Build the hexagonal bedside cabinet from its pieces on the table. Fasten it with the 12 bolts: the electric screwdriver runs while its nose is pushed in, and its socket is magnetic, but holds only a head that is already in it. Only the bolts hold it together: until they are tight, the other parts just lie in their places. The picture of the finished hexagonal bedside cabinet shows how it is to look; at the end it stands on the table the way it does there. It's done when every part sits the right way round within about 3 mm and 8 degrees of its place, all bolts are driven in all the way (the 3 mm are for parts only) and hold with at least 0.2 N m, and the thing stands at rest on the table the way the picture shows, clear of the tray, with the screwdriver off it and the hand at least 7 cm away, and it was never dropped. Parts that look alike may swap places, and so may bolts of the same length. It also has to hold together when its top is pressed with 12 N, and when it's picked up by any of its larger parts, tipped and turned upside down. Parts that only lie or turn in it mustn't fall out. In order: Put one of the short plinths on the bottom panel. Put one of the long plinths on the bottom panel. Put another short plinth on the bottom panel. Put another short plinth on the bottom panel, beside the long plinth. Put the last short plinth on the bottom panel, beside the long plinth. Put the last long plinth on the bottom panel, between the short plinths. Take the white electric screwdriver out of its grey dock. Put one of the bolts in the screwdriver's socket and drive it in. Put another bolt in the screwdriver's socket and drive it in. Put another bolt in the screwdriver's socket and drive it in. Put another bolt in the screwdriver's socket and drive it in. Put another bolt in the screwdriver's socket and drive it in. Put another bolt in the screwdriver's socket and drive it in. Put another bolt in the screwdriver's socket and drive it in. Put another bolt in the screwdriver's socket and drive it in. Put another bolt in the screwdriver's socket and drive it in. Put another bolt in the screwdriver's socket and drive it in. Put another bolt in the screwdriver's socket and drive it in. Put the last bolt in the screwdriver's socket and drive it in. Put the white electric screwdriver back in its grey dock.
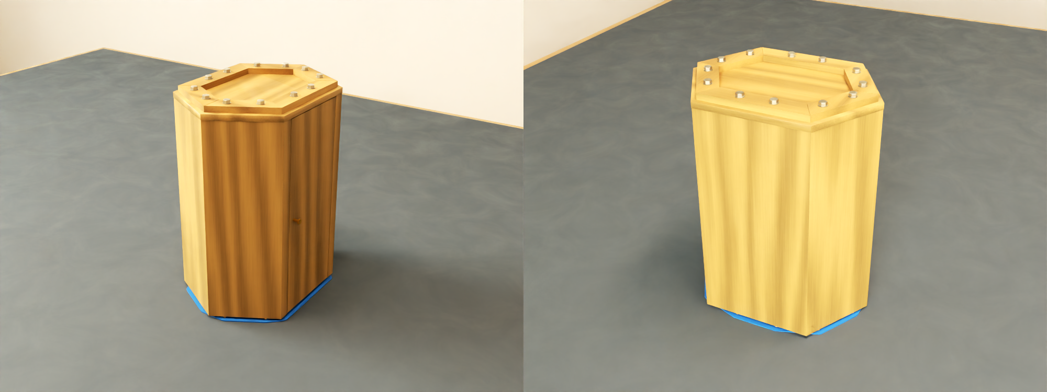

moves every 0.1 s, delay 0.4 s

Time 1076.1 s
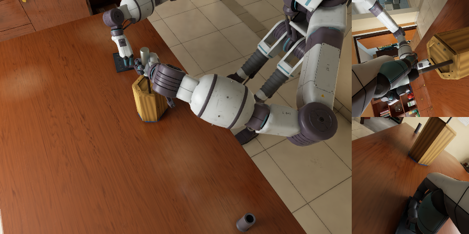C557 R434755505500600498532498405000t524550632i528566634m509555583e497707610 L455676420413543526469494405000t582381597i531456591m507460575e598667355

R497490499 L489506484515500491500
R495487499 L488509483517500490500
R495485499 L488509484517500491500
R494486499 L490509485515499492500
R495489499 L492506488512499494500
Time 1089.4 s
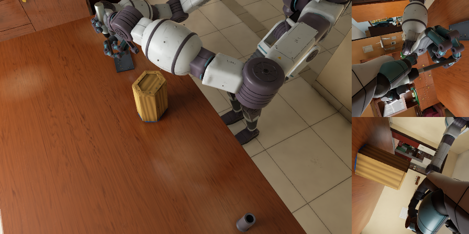C557 R429694457474515405595489472000t524551633i528566635m509555583e499723580 L413662457409542503494494400000t583381597i531456591m507460575e556643375

hold
R502499501
R501499502
R499499502500499500500
R498499501500497500500
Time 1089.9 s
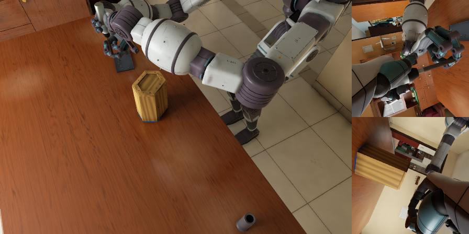C557 R429694456474515405595489472000t524551633i528566635m509555583e498723579 L413662457409542503494494400000t583381597i531456591m507460575e556643375

R498500499500496500500
R499500497500496500500
R501500498500495500500
R502499499500496500500t500503498i500497498
R502499501500497500500t500502498
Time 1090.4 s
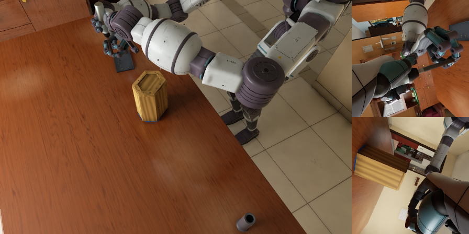C557 R429694457476515404596489474000t524551633i528566635m509555583e498722579 L413662458409542503494494400000t583381597i531456591m507460575e556643375

R501499502500500500500
R500499502500503500500
R499499501500506500500
R500499499500509501500
R501499499500510501500e509507513
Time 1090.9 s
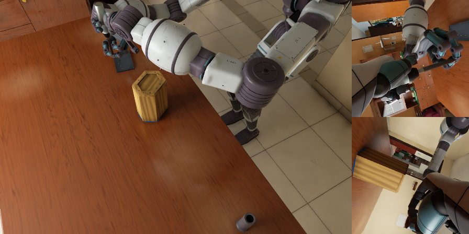C557 R430694457482515403597489480000t524550633i528566635m509555583e496721576 L413662457409542503494494400000t583381597i531456591m507460575e556643375

R502500499500509500500
R502500501500507500500
R502500501500505500500
hold
hold
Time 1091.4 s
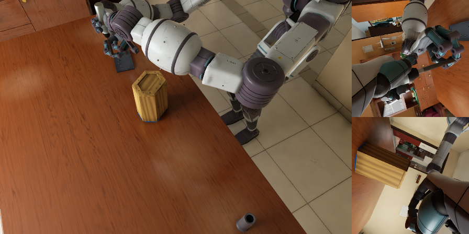C557 R429694456470515406594489468000t524550633i528565635m509555583e499723580 L413662457409542503494494400000t583381597i531456591m507460575e556643375

R500500500
R500501500
R500502500
hold
R500501500
hold
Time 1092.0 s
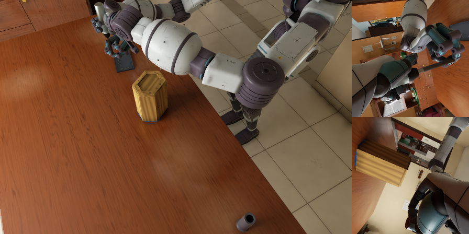C557 R429694457464515408592489462000t524550633i528565635m509555583e501725583 L413662457409542503494494400000t583381597i531456591m507460575e556643375

hold
Rt500503499
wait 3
R500500500500497500500
R500500501500492500500
R499499501500490500500
R499498500500491500500
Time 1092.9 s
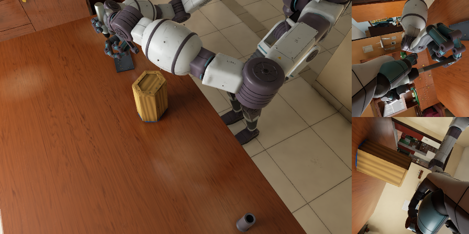C557 R429694457464515408592489463000t524550633i528566635m509555583e501725583 L413662457409542503494494400000t583381597i531456591m507460575e556643375

R499499499500493500500
R499498499500494500500
R499499499500494500500
R500499499500494500500
R501499500500496500500
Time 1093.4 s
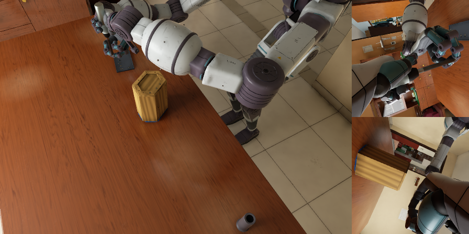C557 R429694457477515404596489476000t524550633i528566635m509555583e497722578 L413662457409542503494494400000t583381597i531456591m507460575e556643375

R501499501
hold
R500499501500502500500
R500499500500505500500
R500500499500508500500e508506512
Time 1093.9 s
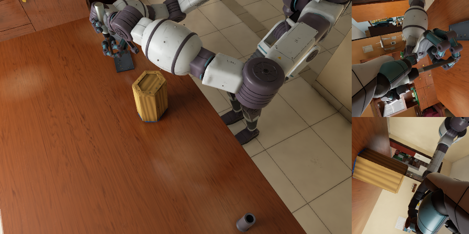C557 R430694457485514402598489483000t524550633i528566635m509555583e495720575 L413662457409542503494494400000t583381597i531456591m507460575e556643375

R501500499500510500500
R502500500500510500500
R503499501500509500500
R502499501500508500500
R501500501500507500500
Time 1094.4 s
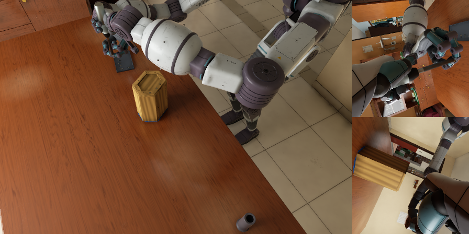C557 R429694456477515404596489476000t524550633i528566635m509555583e496721578 L413662457409542503494494400000t583381597i531456591m507460575e556643375

R500500501500506500500
R500500501500504500500
R501499500
hold
R500499500500499500500
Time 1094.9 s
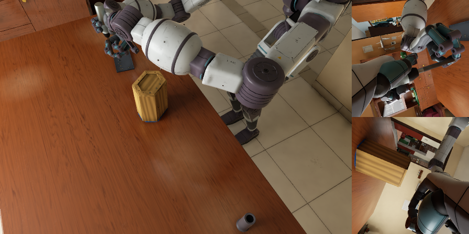C557 R429694457462515409591489461000t524550633i528566635m509555583e502725584 L413662457409542503494494400000t583381597i531456591m507460575e556643375

hold
R500501500
hold
R500502500
hold
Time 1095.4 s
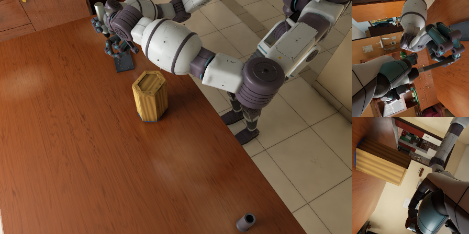C557 R429694457462515409591489460000t524550633i528566635m509555583e502725584 L413662457409542503494494400000t583381597i531456591m507460574e556643375

hold
R501500500
hold
hold
hold
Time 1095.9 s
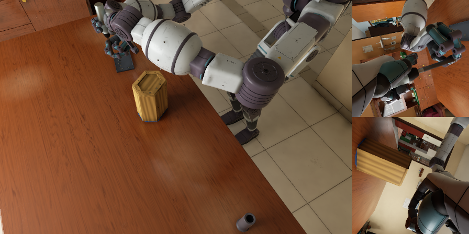C557 R429694457462515409591489460000t524550633i528566635m509555583e502725584 L413662457409542503494494400000t583382597i531456591m507460574e556643375

hold
R500501500
R500502500
R500502500
R500502500
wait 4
R500500500
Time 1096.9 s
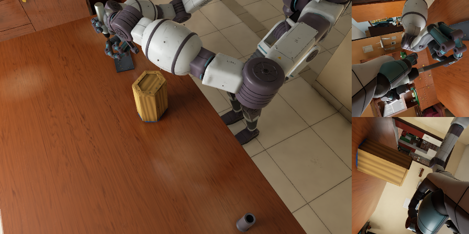C557 R429695457462515409591489460000t524550633i528566635m509555583e503726584 L413662457409542503494494400000t583382597i531455591m507460574e556643375

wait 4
R500501500
R500502500
R501504501
R501504502
R502502504499501501500
R503499506499502501500
R504498509499503500500
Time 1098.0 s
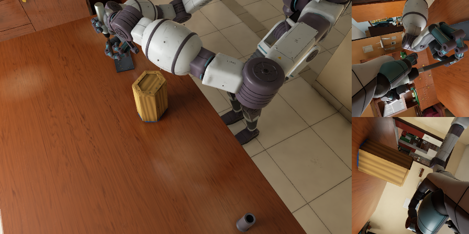C557 R429696457462515409591489460000t524550633i528566635m509555583e503726584 L413662457409542503494494400000t583382597i531455590m507460574e556643375

R503497509500503500500
R502497506500502501500
R500498503
R500500501
hold
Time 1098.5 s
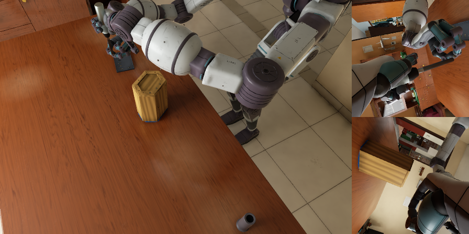C557 R430696460459514410590489457000t524550633i528566635m509555583e505728586 L413662457409542503494494400000t583382597i531455590m507460574e556643375

Rt501502499
hold
hold
hold
hold
hold
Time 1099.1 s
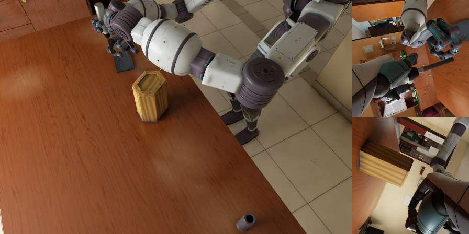C557 R430696461458514410589490456000t524550633i528566635m509555583e506728588 L413662457409542503494494400000t583382597i531455590m507460574e556643375

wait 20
R500499499500499500500
R499499498500497499500
R498499497501493499500
R496500495501490499500
R496498494501489499500e482486486
R498498494501490499500
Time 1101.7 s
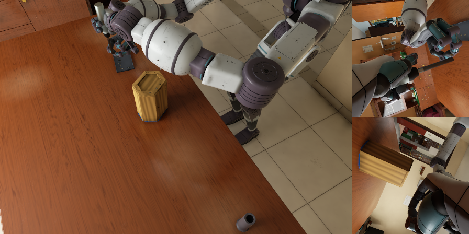C557 R430696461458514410590490457000t524550633i528566635m509555583e506728588 L413662457409542503494494400000t583382597i531455590m507460574e556643375

R499496496501494500500
R501497497
R502497498
R502497499
hold
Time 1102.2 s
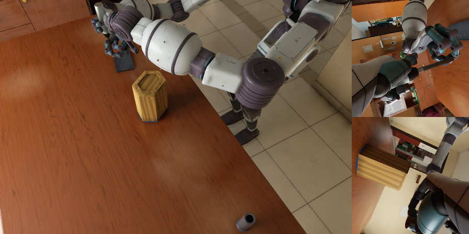C557 R429695458473515405595489471000t524550633i528566635m509555583e499723582 L413662457409542503494494400000t583382597i531455590m507460574e556643375

R500499500
R500499500
hold
R500499500
hold
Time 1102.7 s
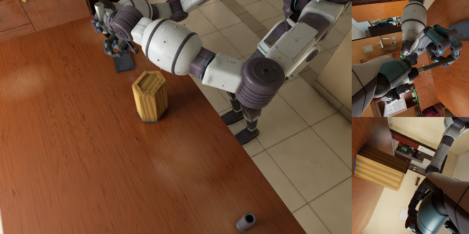C557 R430694457475516405596489473000t524550633i528566635m509555583e498722581 L413662457409542503494494400000t583382597i531455590m507460574e556643375

R500499499
R501499498
R501499499
R501500501
R500500502500499500500
R499499502500498500500
R498499501500497500500
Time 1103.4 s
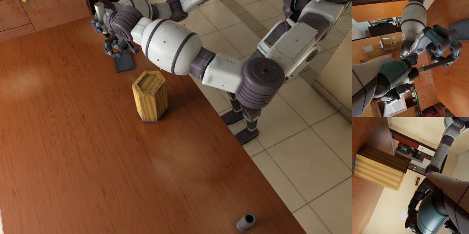C557 R430694457475516405596489473000t524550633i528565635m509555583e498722580 L413662457409542503494494400000t583382597i531455590m507460574e556643375

R498500499500496500500
R499500498500496500500
R501500499500495500500
R502499500500496500500
R501500501 L501499501i500500494
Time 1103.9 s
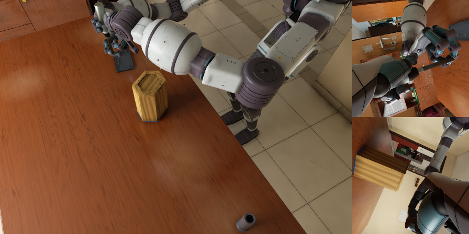C557 R430693458477516404596489475000t524550633i528565635m509555583e497721580 L413662458409542503494494400000t583382597i531455590m507460574e556643375

R500500501500501500500
R499500501500504500500
R500500500500506500500
R500500499500508500500
R501499499500509500500
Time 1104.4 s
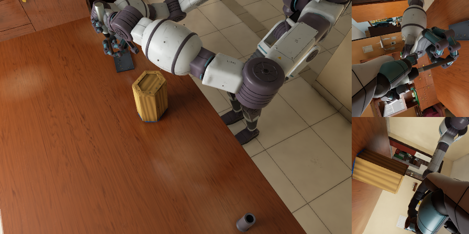C557 R430693457483516403598489481000t524550633i528565635m509555583e495720577 L413662457409542503494494400000t583382597i531455590m507460574e556643375

R502500499500509500500 Li500500494
R502499499500507500500e507504511
R501500500500505500500
hold
hold
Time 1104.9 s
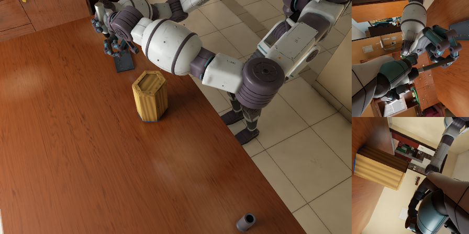C557 R430693457473516405595489471000t524550633i528565635m509555583e499722581 L413662457409542503494493400000t583382598i531456590m507460574e556643375

hold
R500501500
R500502500
hold
R500502500
R500501500
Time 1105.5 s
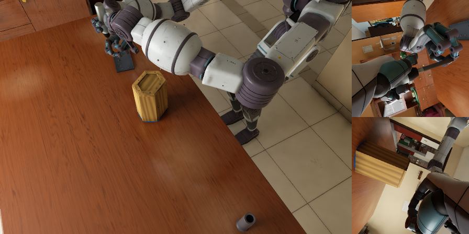C557 R430693457465516408592489464000t524550633i528565635m509555583e501724584 L413662458409542503494493400000t583382598i531456590m507460574e556643375

hold
Rt500503499
hold
hold
hold
